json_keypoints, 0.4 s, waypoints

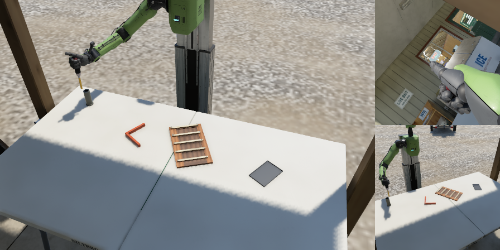R 607 -403 346, 72 68 13, 67 -73 14, 0, tips 66 95 80, 22 36 66, 5 32 61, -11 32 62. Base. Camera 1774 722 1197, -70 -29 -65, -38 93 -1
{"arm": {"points": [521.4, -484.8, 329.7, 600.8, -395.4, 344.4, 614.2, -410.0, 347.2], "thumb": [66.3, 95.1, 79.8], "index": [22.0, 35.7, 66.2], "middle": [4.9, 32.3, 60.5], "ring": [-11.2, 31.5, 62.0]}, "base": [0.0, 0.0, 0.000]}

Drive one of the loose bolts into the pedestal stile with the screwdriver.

{"arm": {"points": [521.1, -481.1, 330.9, 600.7, -392.0, 345.4, 614.1, -406.6, 348.1], "thumb": [64.4, 96.0, 80.1], "index": [22.1, 38.4, 61.4], "middle": [4.9, 36.1, 56.6], "ring": [-11.3, 33.7, 57.4]}, "base": [0.0, 0.0, 0.006]}
